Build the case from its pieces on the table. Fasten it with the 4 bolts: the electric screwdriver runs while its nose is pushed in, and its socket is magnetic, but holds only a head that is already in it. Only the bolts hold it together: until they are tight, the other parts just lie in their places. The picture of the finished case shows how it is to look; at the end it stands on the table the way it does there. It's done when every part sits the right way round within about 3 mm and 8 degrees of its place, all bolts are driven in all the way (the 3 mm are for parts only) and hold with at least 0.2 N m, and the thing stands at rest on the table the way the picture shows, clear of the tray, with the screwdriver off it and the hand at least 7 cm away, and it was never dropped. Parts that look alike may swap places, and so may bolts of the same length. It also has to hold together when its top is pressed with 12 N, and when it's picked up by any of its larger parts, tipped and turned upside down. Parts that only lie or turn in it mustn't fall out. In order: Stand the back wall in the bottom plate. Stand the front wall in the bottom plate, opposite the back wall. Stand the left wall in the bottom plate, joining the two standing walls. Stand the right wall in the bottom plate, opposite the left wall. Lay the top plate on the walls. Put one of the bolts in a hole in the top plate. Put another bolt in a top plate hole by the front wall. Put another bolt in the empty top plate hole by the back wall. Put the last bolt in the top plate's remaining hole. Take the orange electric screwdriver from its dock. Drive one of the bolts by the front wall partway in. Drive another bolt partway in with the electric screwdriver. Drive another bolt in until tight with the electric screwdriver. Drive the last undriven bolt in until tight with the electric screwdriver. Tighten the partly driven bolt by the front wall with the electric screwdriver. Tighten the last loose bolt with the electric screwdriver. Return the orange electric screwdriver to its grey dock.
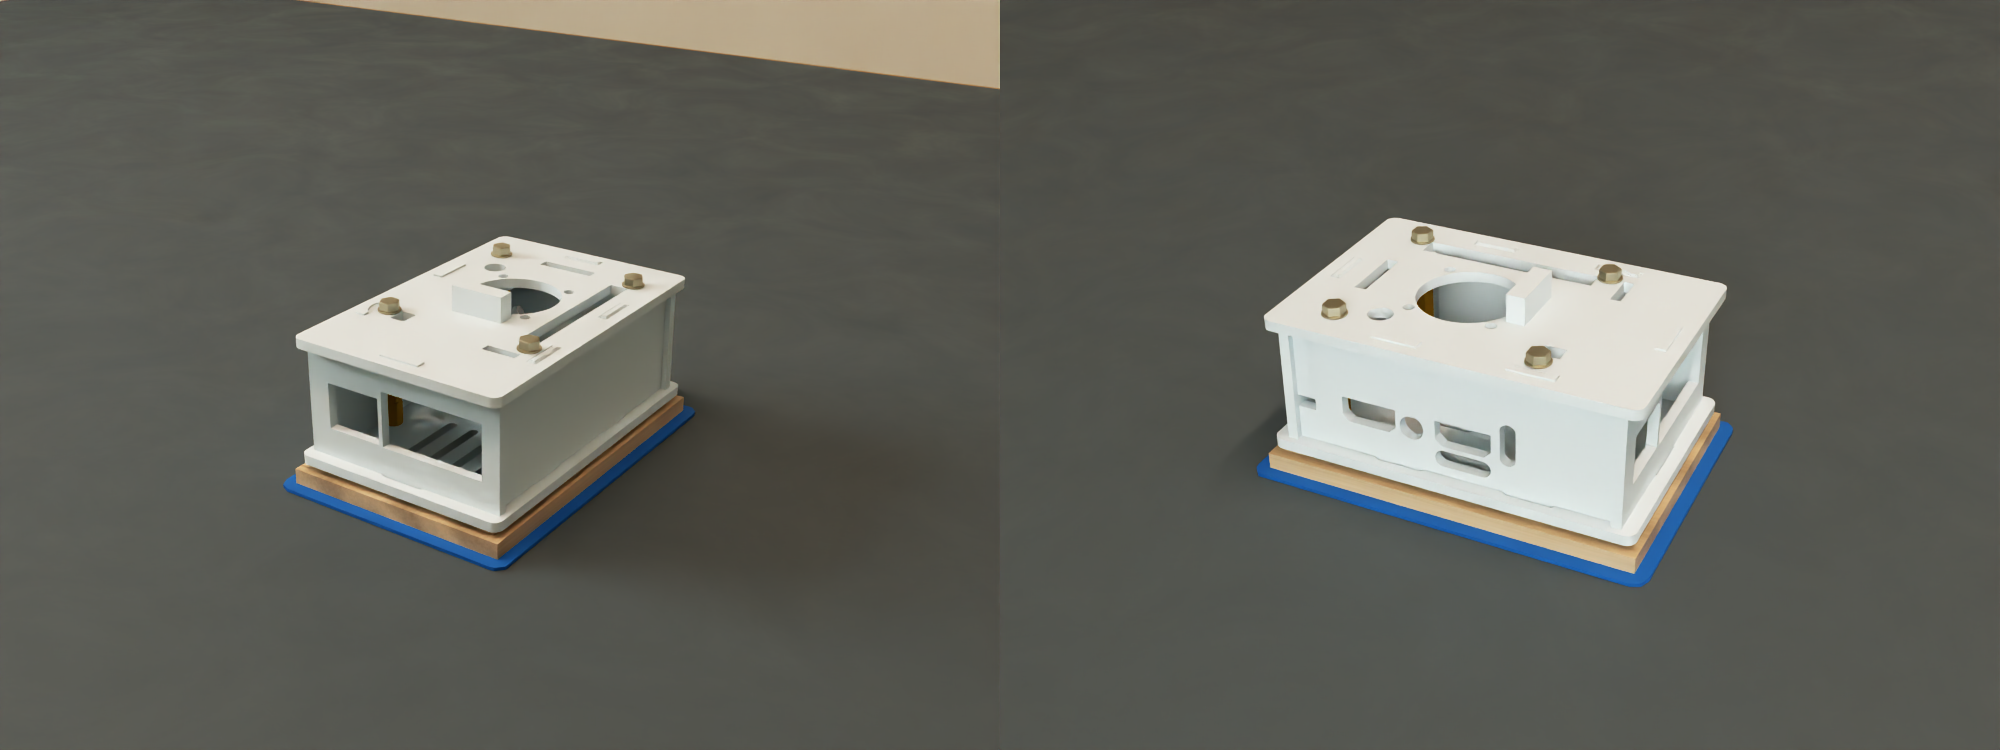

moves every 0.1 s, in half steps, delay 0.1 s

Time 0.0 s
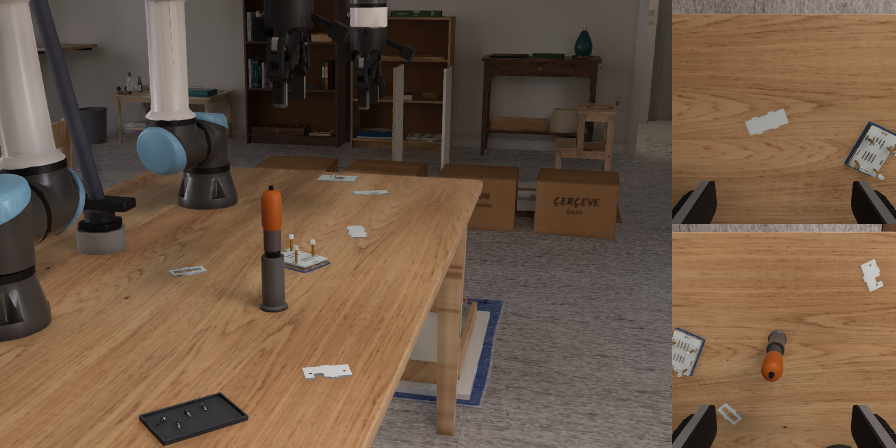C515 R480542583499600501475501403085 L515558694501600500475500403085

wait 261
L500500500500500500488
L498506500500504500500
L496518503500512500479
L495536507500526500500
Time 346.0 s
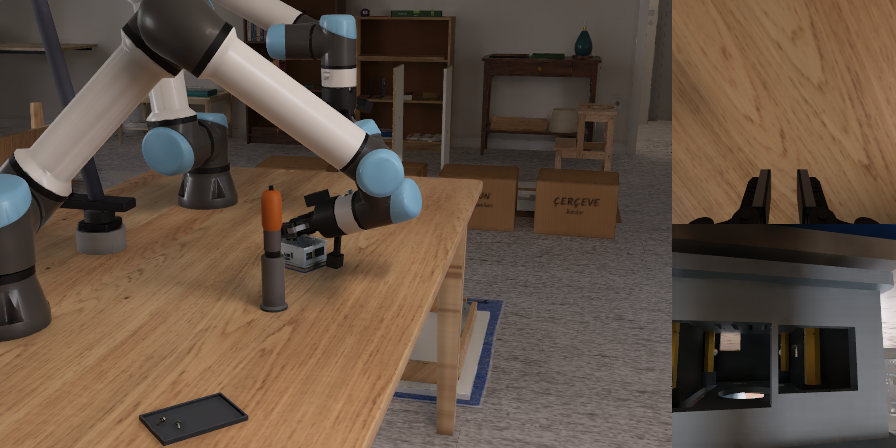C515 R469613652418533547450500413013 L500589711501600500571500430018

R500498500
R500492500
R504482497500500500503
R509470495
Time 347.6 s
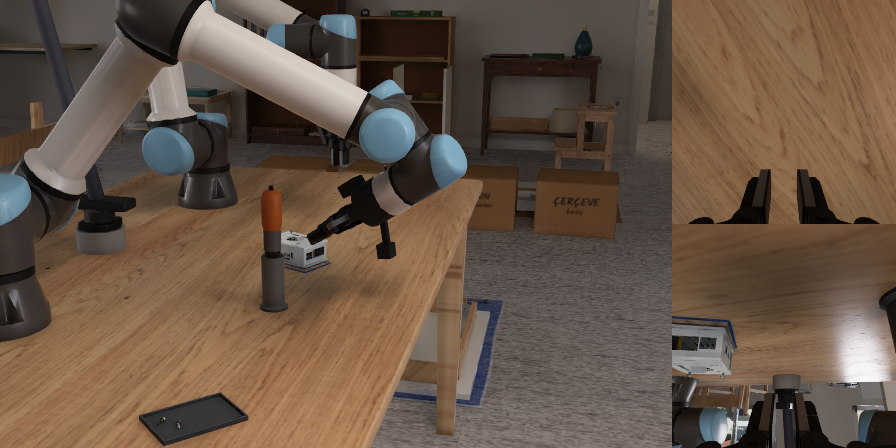C515 R492604608430559541450500414012 L500589711501600500571499430018

R524506403489498481500
R513508399489498481500
R501506399487498480500
R493506398487500480500
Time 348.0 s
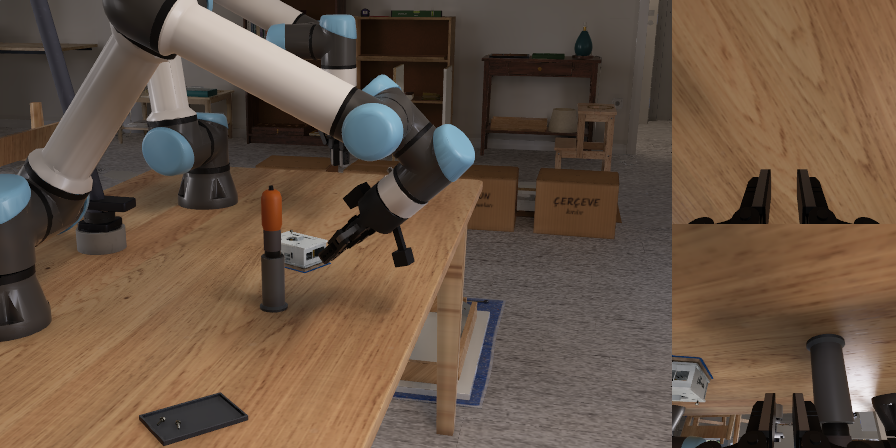C515 R496606586439571536450501413012 L500589711501600500571499430018

R491504400487500480500
R489508399487498480500
R489508399487498480500
R489510399487500480500
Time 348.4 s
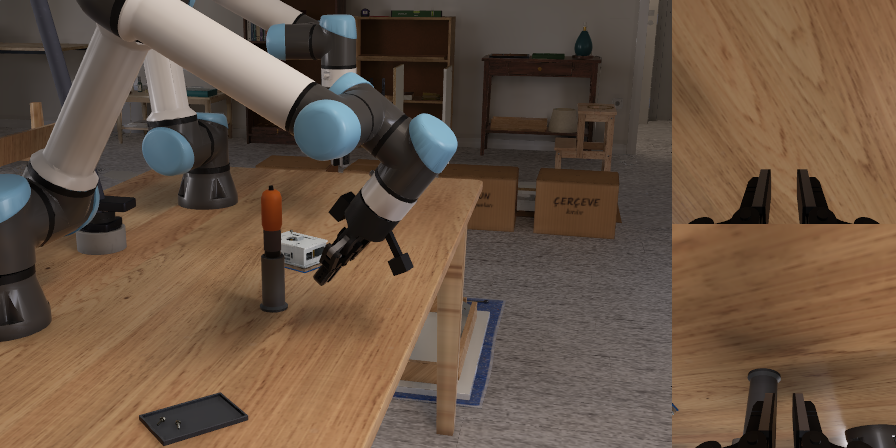C515 R494608564450582529450501413012 L500589711501600500571499430018

R489508399487500480500
R487506397487498480500
R483508397487498480500
R475508401487500480500
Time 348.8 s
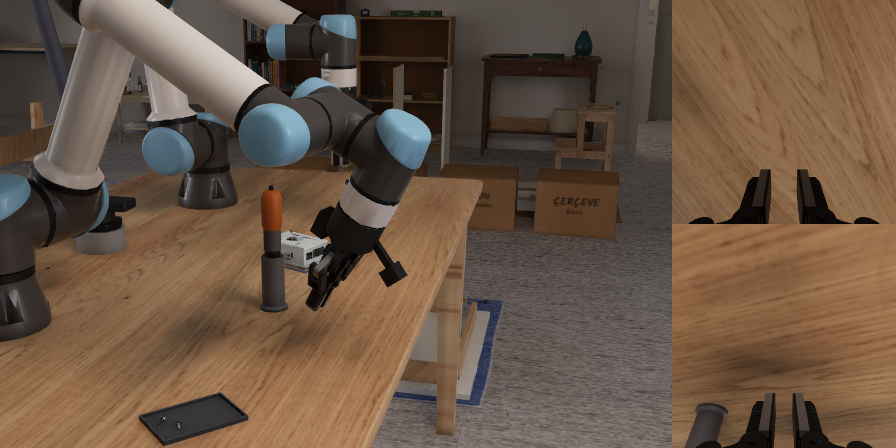C515 R491609541463590522450501413012 L500589711501600500571499430018

R464506408489500481500
R455502412489498481500
R447504417487498482500
R437504418487500482500
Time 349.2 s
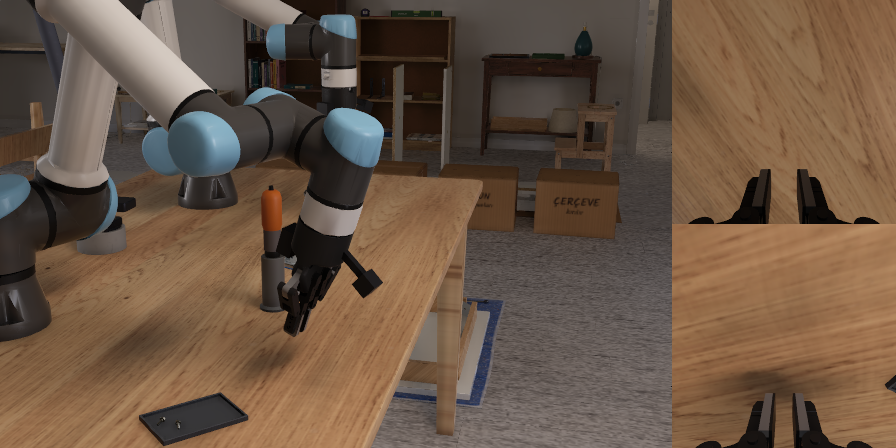C515 R482610521476596515450501413012 L500589711501600500571499430018

R434506423489500483500
R434506421489500483500
R435506419487498484500
R438506422487498484500
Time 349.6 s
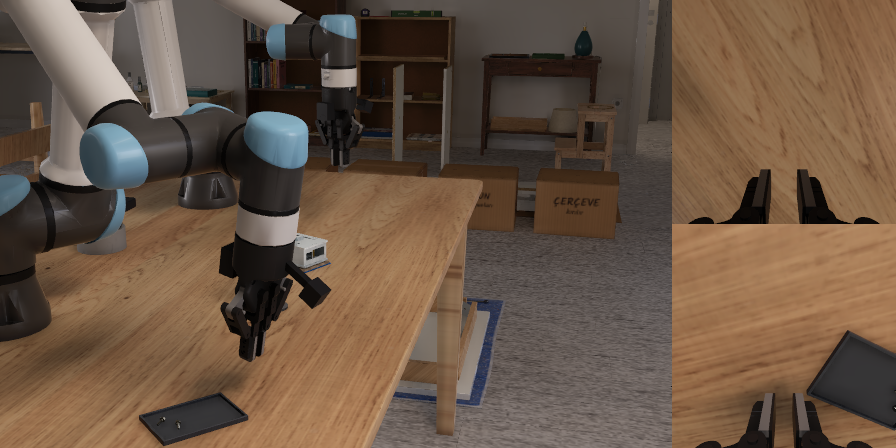C515 R468612504489599508451502413012 L500589711501600500571499430018

R446508433490500485500
R453508440492500487500
R465506457493500491500
R478502473495500495500
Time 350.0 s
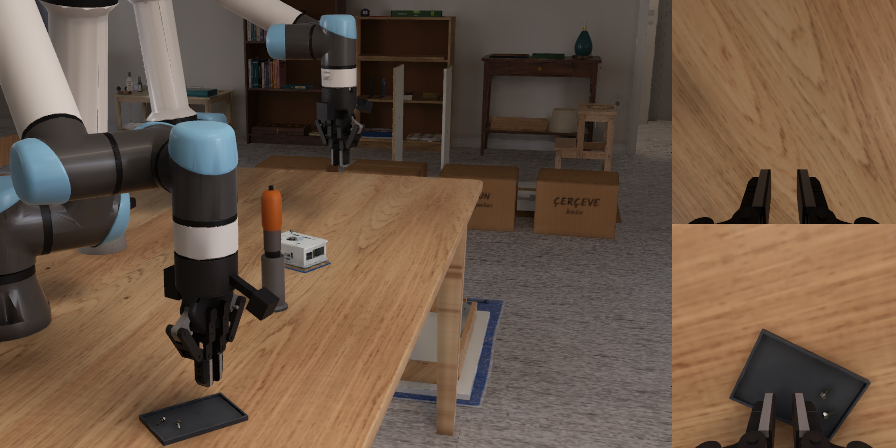C515 R458613491499600502451502413012 L500589711501600500571499430018

R488500486
hold
hold
hold
hold
